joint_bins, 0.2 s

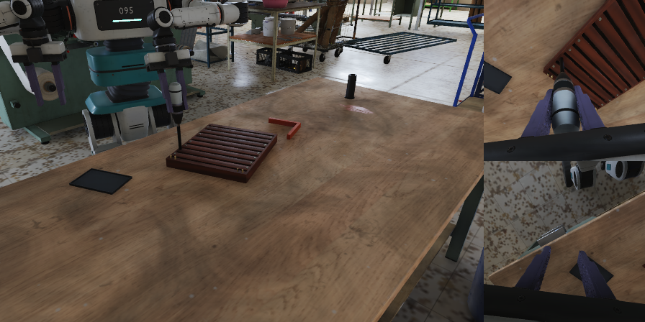R joints 75 70 -61 126 -85 105 -104, 350 -301 208, 0 0 -100, 35 94 0, 51. L joints 92 19 -91 99 -107 87 -99, 506 31 178, 34 0 -94, 0 100 0, 37. Torso joints 345. Base. Camera 1524 -322 559, -77 44 -47, 49 87 0

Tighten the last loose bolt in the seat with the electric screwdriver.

128 128 128 128 128 128 128 103 128 128 128 128 128 128 128 1 128 128 128 128
